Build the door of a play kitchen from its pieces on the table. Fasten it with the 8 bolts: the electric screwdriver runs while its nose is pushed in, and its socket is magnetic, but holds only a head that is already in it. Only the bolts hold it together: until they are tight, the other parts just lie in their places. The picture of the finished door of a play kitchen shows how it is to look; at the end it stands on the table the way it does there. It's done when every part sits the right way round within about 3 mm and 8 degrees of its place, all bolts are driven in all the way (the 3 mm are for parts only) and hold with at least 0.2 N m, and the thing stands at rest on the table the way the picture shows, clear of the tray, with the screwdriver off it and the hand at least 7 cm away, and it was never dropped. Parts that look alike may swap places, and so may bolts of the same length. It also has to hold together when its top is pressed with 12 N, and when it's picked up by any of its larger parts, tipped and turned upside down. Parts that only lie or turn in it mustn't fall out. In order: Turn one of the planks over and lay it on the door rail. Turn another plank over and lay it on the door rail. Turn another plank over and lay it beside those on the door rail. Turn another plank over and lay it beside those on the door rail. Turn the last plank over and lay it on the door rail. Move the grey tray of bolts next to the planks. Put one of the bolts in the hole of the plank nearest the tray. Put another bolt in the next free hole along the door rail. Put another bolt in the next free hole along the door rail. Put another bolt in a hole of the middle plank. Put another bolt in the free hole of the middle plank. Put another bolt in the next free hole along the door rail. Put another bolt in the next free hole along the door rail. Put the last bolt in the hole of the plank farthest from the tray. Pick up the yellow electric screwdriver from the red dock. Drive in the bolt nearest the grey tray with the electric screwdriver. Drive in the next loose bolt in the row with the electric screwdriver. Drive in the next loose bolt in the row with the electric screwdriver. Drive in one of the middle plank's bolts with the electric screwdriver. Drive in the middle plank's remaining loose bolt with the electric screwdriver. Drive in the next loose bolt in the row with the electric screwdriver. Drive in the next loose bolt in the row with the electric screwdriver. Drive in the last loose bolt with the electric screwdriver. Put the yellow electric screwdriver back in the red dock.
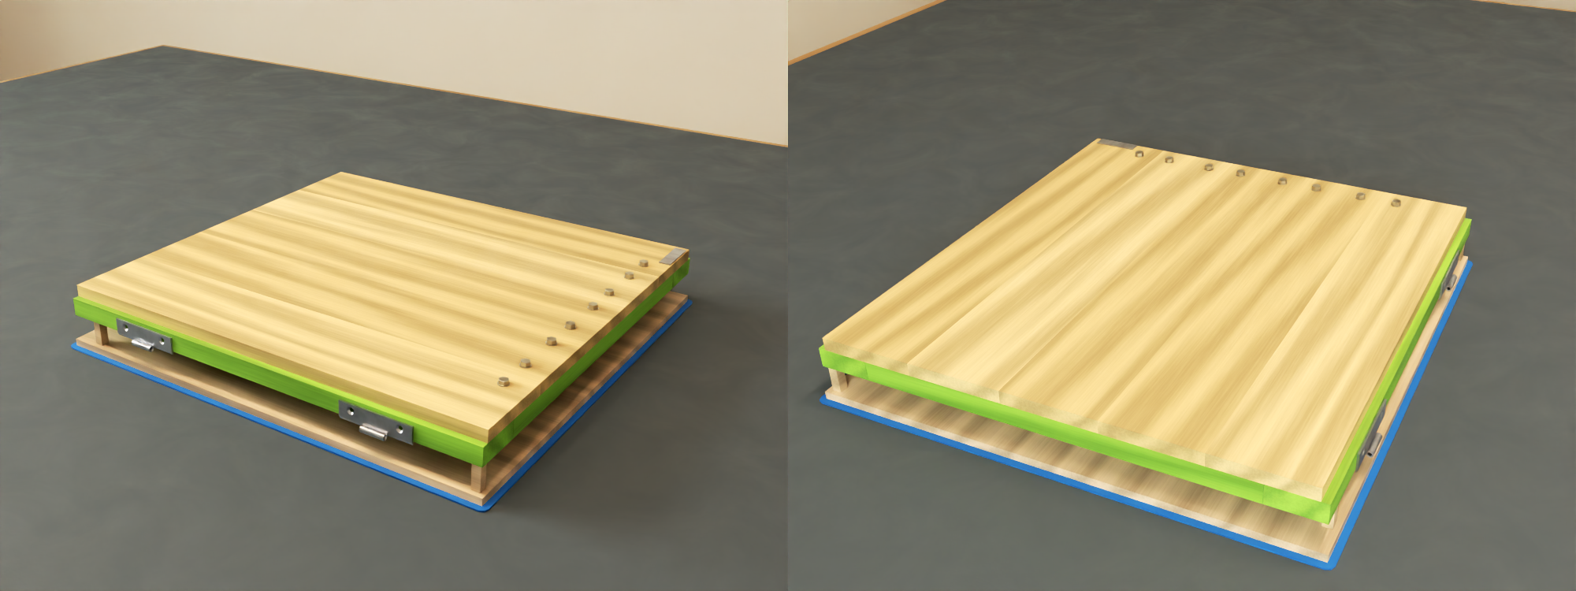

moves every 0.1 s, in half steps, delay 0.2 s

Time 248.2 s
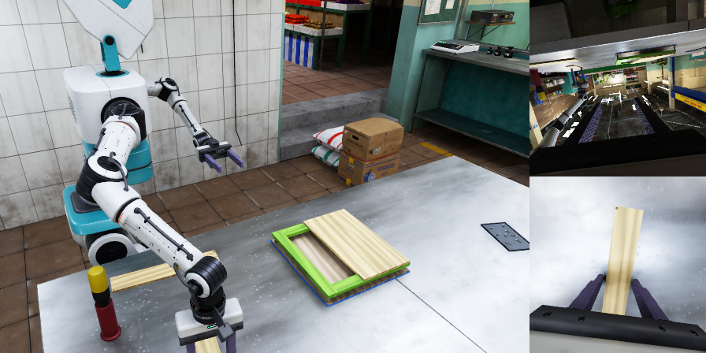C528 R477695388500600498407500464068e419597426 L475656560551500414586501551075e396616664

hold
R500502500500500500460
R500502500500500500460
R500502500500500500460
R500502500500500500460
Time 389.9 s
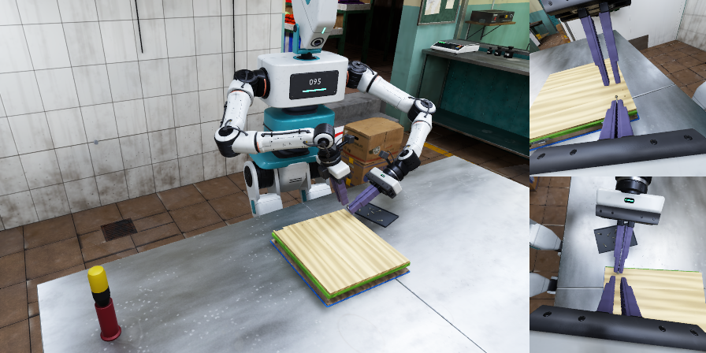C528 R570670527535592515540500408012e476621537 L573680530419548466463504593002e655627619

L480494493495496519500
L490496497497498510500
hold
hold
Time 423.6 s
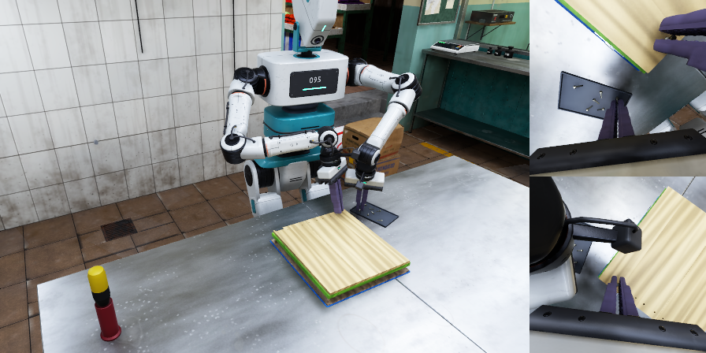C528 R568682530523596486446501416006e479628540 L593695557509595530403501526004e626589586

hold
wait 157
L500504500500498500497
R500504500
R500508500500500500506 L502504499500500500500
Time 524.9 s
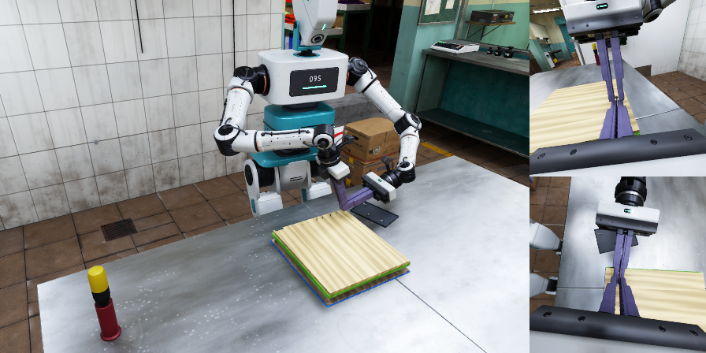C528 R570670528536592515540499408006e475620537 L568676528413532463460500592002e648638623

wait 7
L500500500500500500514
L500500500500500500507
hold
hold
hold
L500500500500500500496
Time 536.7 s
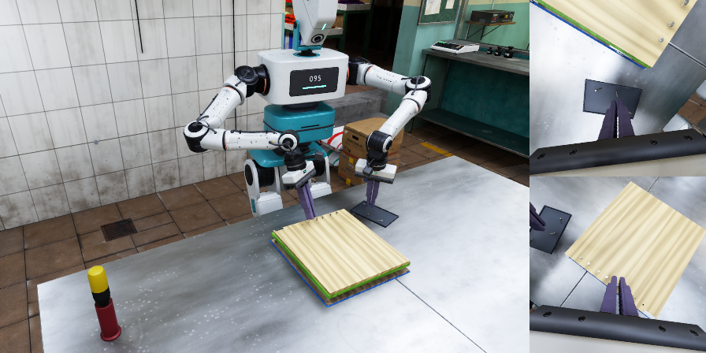C528 R543679517532592479446499416006e449622547 L600686550507598516409500542004e640593593

R501506502 L500530500
R498506501 L500532500
L498526501
R499504498 L499516498
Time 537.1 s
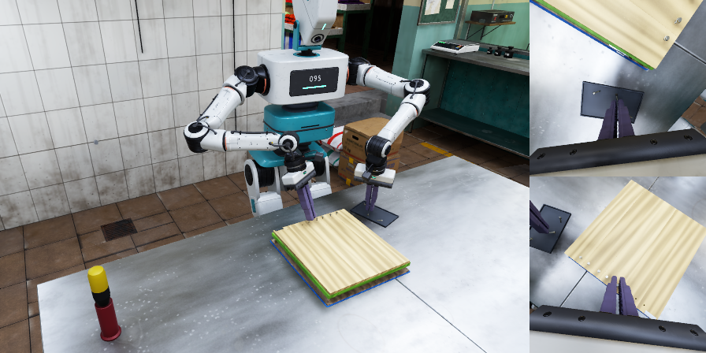C528 R543681517532592479446499416006e449622547 L599692550507598516409500541004e639597593

R500504500 L499510498
R500506500 L500508500
R500504500
R500504500
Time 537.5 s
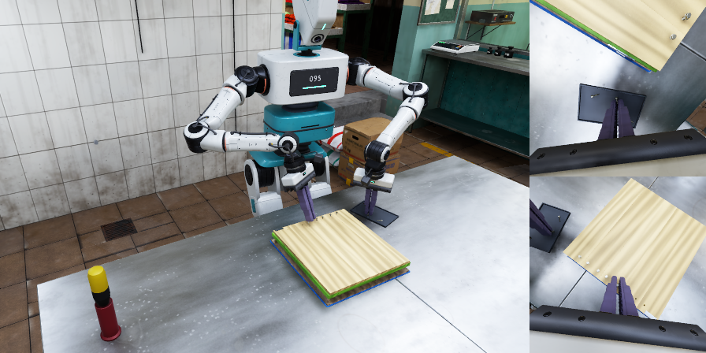C528 R543682517532592479446499416006e449622547 L599695550507598516409500541004e638598592

hold
hold
hold
hold
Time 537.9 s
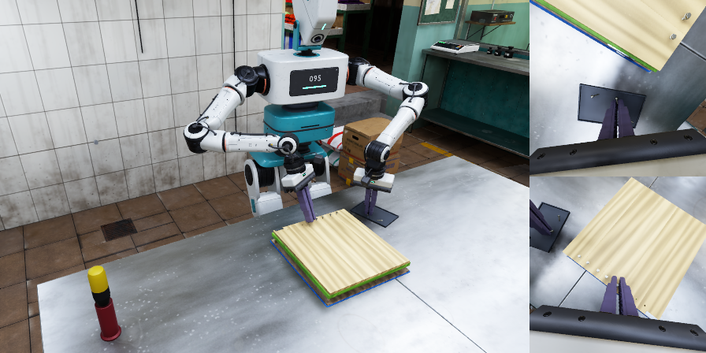C528 R543682517532592479446499416006e449623547 L599695550507598516409500542004e638598593

hold
hold
hold
hold
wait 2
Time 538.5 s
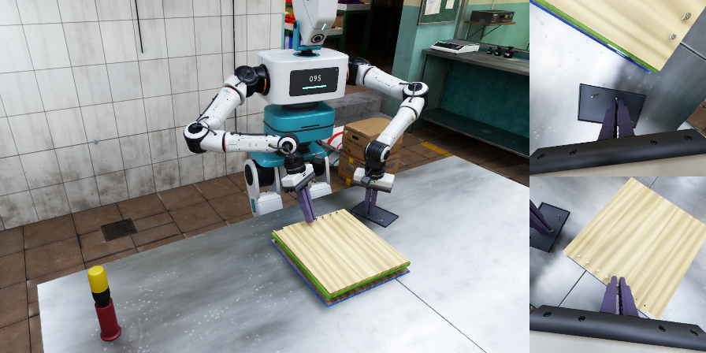C528 R543682517532592479446499416006e449623547 L599695550507598516409500542004e638598593

R500502500 L500502500500500500497
R500506500
R500508500500500500506
L500502500500500500506
R500502500 L501502502500500500506
hold
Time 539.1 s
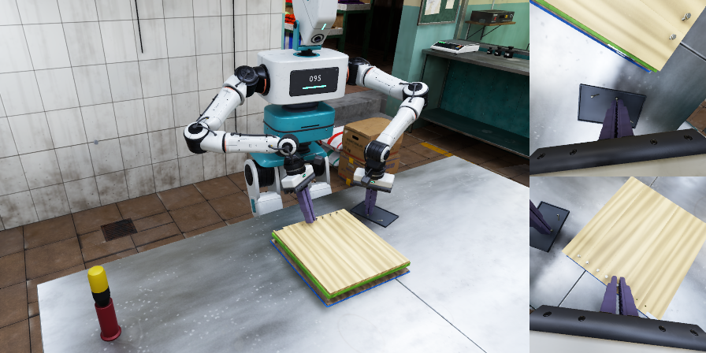C528 R543683517532592479446499416006e449623547 L599695549507598516409500541001e638598593

hold
hold
hold
hold
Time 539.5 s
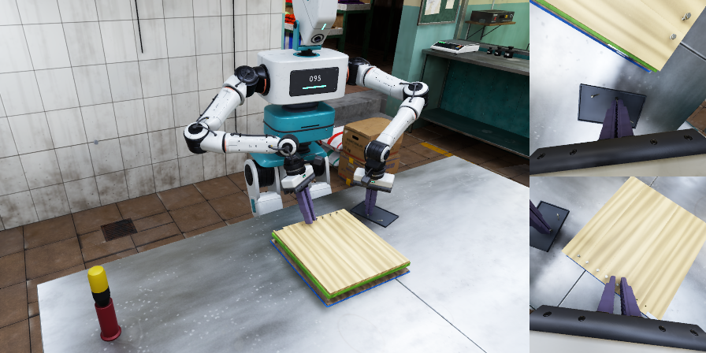C528 R543683517532592479446499416012e449623547 L599695549507599516409500542002e638598593

hold
hold
R500496500
R500490500
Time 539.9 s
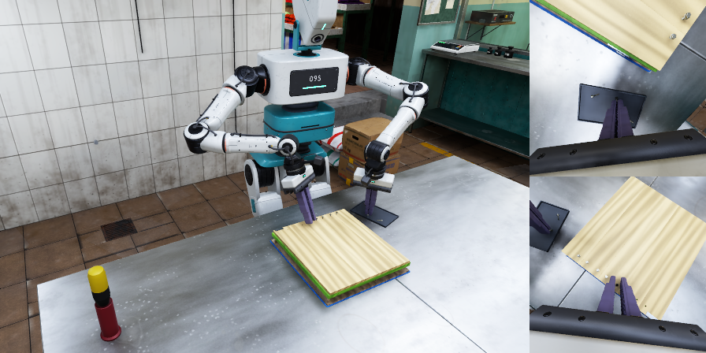C528 R543683517532592479446499416012e449623547 L599695550507599516409500542002e638598593

R499484498
R499482498
R503482501 L500498500
R505482502501496502500 L500486500
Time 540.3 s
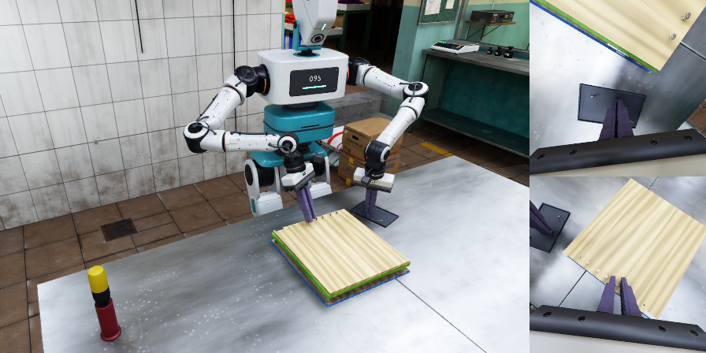C528 R543680517532592479446499416012e449622547 L599695550507599516409500542002e638598593

R515480505501484502500 L497468497498502505500
R530474512501470504500 L487456490493506514500e523474515
R543470515501456504500 L478458483489512526500
R551470521501446504500 L465472477481520540500
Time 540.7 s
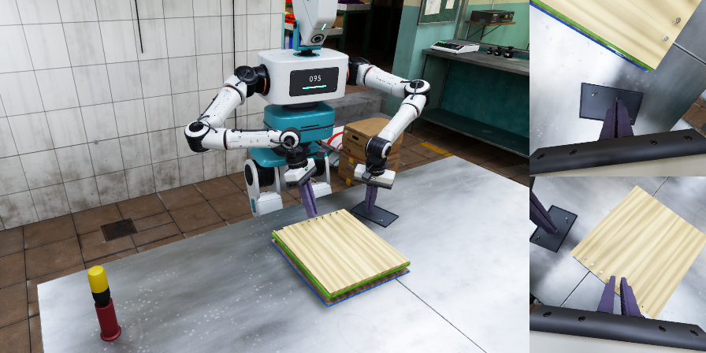C528 R546675518533593483456499410012e452621545 L598689549503599513410497544002e641595594

R554474524501442504500 L459484471475524546500
R557474525503440501500 L455490468470526549500
R557474525501440497500 L453490469466526550500
R556474523500442496500 L453488469463524549500
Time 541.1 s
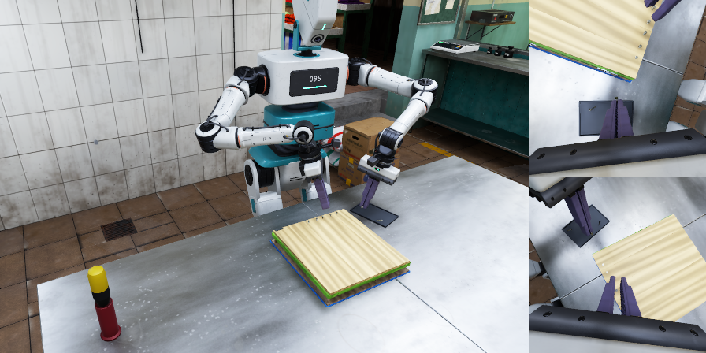C528 R557670522535594497492500400012e460619540 L591685544477597501421481558002e648597601

R549480521500448496500 L455486468462522545500
R536494516500462496500 L457484467459520544500
R521504509500478496500e518496497 L457480467455518544500
R510510503499490498500 L458480469452516542500
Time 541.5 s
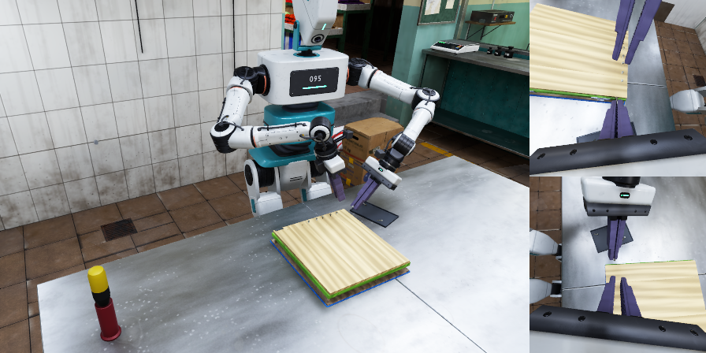C528 R569665527535593513535500406012e474617537 L580681536439577481444475579002e656612613

R503508501 L459480471453512540500
L463482472455510537500
L470484478459508531500
L479488485469504521500
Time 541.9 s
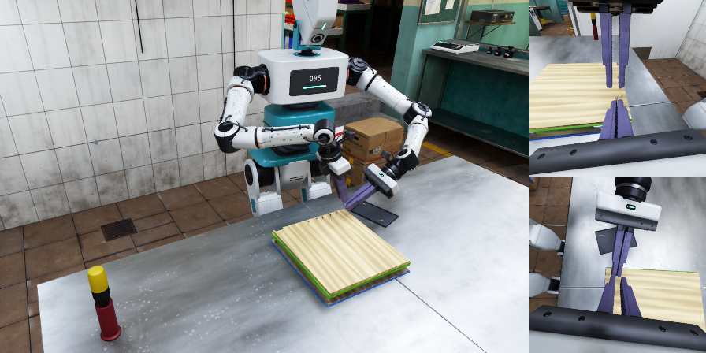C528 R570667528535592515540500408012e475617536 L571677530418546467458490590002e652630621

L488492492483502511500
L495496498493502505500
hold
hold
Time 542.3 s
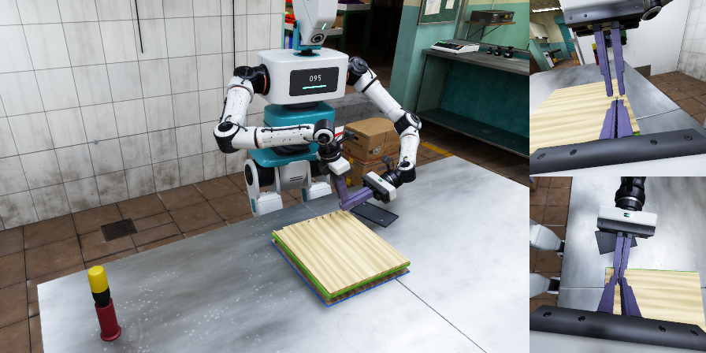C528 R570667528535592515539500408012e475617536 L568675528413532463461500592002e647638623

hold
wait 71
R500504500
R499512498501498497500
R501516497
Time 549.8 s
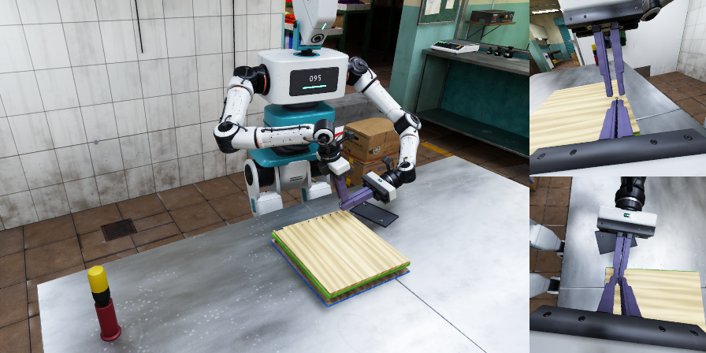C528 R570667528535592515539500408012e475617537 L568675528413532463461499592002e647638623

R499516498
R500512500
R500506500
hold
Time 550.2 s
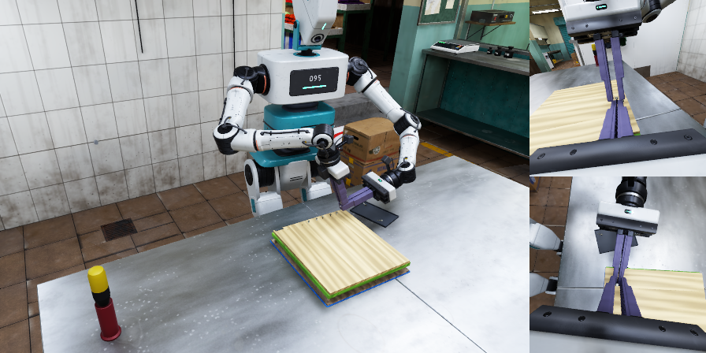C528 R570670528536592516540500408012e475619537 L568675528413532463461499592002e647638623

R500500500500500500497
hold
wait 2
R500500500500500500497
hold
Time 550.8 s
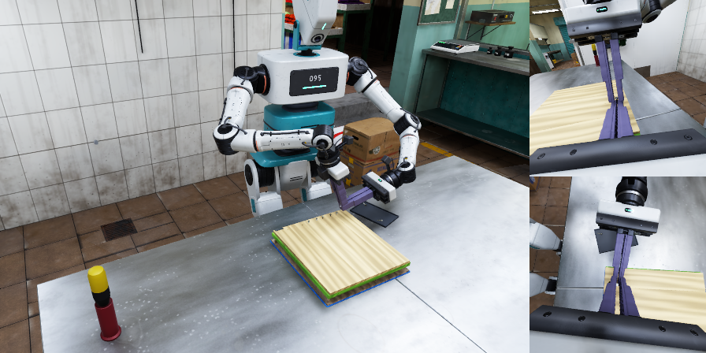C528 R570671528536592516540500408008e475619537 L568675528413532463461499592002e647638623

L498500501
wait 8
L500500500500500500514
L500500500500500500507
hold
hold
